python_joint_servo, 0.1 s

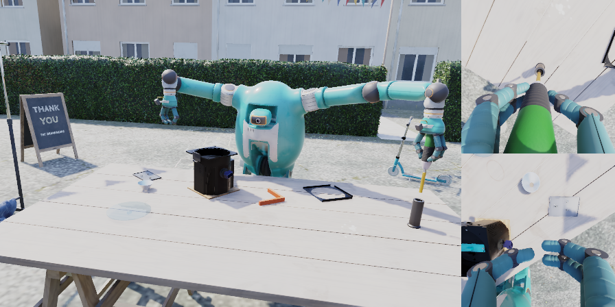R joints 68 90 -47 107 101 -98 144, 398 -389 300, 1 -1 -100, -31 -95 0, 10, tips 0 -14 129, 12 13 131, -12 13 131. L joints 85 90 -91 33 110 -90 8, 371 745 287, 2 3 -100, -67 -74 -4, 26, tips 0 21 144, 12 -21 146, -12 -22 146. Torso joints 488. Base. Camera 1729 554 587, -88 -40 -26, -42 91 3
right.servo_j([1.195, 1.579, -0.821, 1.868, 1.764, -1.709, 2.508])
right.gripper.move(0.010)
right.move_thumb(0.000, -0.014, 0.129)
right.move_index(0.012, 0.013, 0.131)
right.move_middle(-0.012, 0.013, 0.131)
left.servo_j([1.484, 1.571, -1.582, 0.577, 1.924, -1.565, 0.148])
left.gripper.move(0.026)
left.move_thumb(0.000, 0.021, 0.144)
left.move_index(0.012, -0.021, 0.146)
left.move_middle(-0.012, -0.022, 0.146)
torso.move(0.488)
base.move(0.000, 0.000, 0.000)

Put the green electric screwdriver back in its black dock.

right.servo_j([1.194, 1.579, -0.821, 1.868, 1.764, -1.708, 2.508])
right.move_thumb(0.000, -0.014, 0.130)
right.move_middle(-0.012, 0.013, 0.130)
left.servo_j([1.469, 1.583, -1.579, 0.604, 1.930, -1.550, 0.159])
left.gripper.move(0.011)
left.move_thumb(0.000, 0.002, 0.136)
left.move_index(0.012, -0.007, 0.141)
left.move_middle(-0.012, -0.005, 0.139)
